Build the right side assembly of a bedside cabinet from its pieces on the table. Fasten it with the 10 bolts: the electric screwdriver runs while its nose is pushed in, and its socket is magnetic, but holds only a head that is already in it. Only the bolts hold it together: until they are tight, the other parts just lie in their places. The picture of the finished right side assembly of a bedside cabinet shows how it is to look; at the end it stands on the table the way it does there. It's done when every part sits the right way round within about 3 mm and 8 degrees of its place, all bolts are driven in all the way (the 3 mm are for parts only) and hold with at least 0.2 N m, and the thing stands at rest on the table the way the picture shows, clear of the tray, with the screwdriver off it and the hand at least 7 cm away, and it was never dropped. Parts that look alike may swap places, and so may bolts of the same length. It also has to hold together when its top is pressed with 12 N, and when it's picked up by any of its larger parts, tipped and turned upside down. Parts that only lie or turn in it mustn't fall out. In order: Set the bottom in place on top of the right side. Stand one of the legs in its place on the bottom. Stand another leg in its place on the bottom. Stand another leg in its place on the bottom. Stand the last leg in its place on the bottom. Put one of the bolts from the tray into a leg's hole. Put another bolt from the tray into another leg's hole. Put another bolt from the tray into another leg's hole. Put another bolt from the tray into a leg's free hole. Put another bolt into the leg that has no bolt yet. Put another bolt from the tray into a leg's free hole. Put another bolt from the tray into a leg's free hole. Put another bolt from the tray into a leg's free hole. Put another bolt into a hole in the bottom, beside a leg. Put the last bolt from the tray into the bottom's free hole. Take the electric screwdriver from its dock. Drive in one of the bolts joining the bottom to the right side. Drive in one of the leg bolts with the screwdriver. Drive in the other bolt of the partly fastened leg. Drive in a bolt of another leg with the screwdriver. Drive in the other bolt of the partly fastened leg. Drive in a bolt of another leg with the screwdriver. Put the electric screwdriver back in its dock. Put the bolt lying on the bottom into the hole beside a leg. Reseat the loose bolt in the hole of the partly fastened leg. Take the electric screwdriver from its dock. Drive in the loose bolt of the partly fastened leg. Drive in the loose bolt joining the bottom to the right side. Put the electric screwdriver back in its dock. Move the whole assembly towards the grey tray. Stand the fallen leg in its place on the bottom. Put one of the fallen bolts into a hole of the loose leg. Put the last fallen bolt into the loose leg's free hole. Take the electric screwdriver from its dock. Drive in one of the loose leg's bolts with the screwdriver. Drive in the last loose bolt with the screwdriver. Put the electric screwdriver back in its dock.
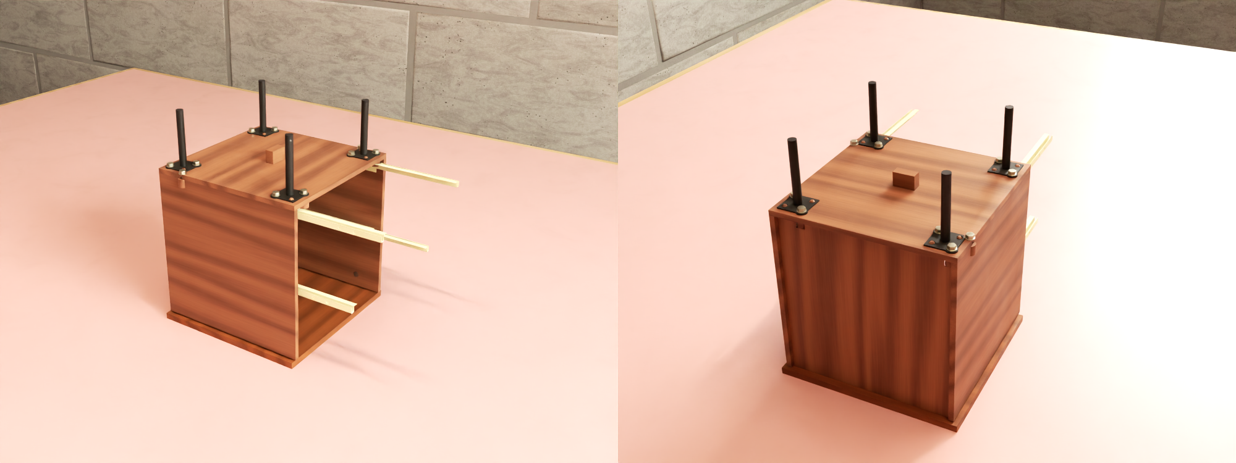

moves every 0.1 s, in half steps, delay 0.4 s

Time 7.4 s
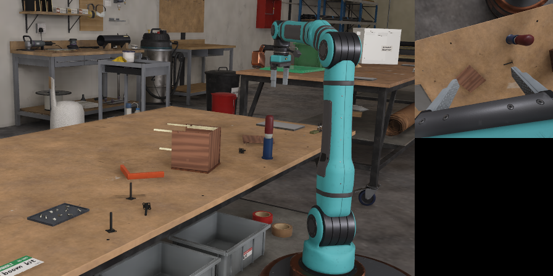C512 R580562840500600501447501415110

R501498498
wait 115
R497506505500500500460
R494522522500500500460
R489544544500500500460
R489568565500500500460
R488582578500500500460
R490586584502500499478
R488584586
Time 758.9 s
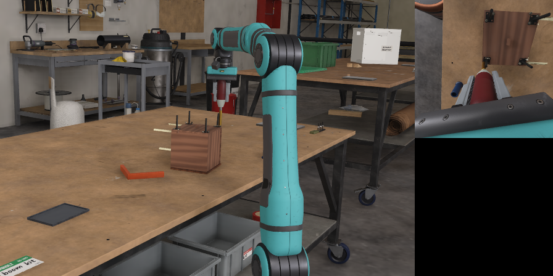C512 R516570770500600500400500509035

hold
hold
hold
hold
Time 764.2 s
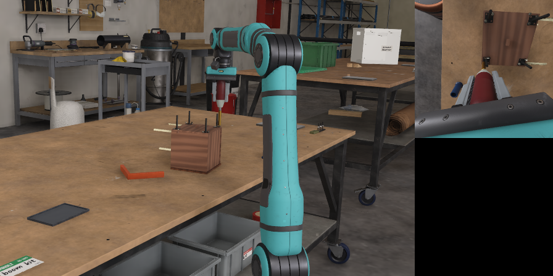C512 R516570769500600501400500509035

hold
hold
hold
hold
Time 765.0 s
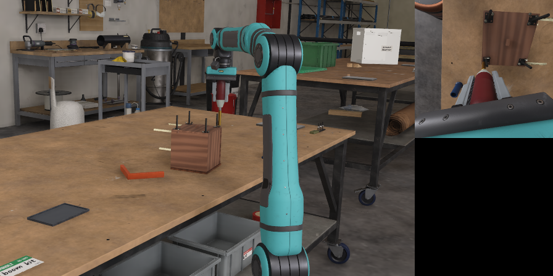C512 R516570769500600501400500509035

hold
hold
hold
hold
hold
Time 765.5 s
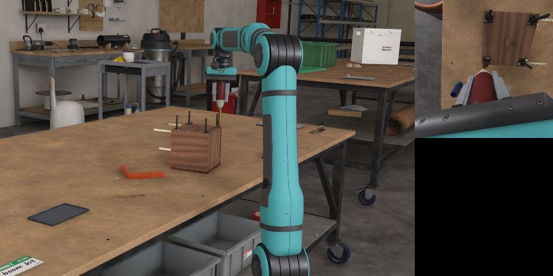C512 R516570769500600501400500509035

hold
hold
hold
hold
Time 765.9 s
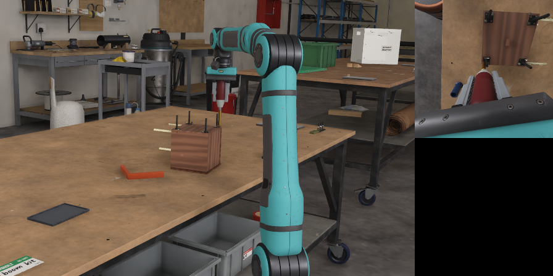C512 R516570769500600501400500509035

hold
hold
hold
hold
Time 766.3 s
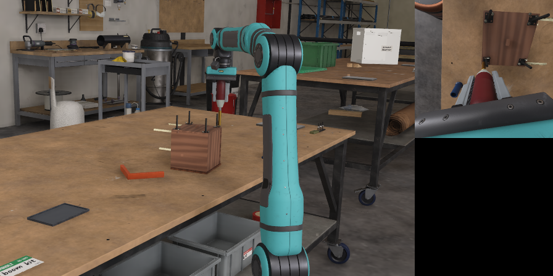C512 R516570769500600501400500509035

hold
hold
hold
hold
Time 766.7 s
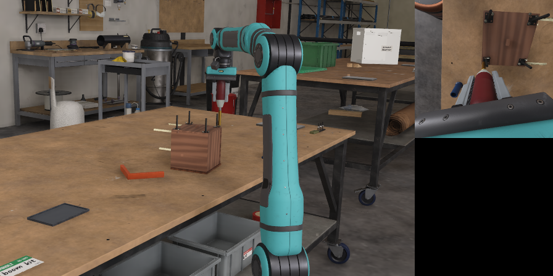C512 R516570769500600501400500509035

hold
hold
hold
hold
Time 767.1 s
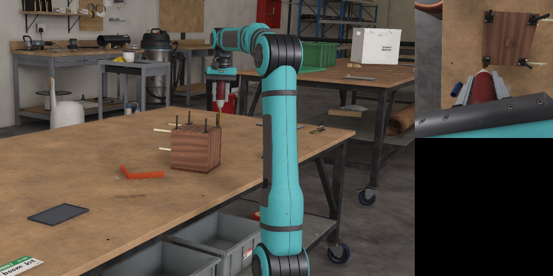C512 R516570769500600501400500509035

hold
hold
hold
hold
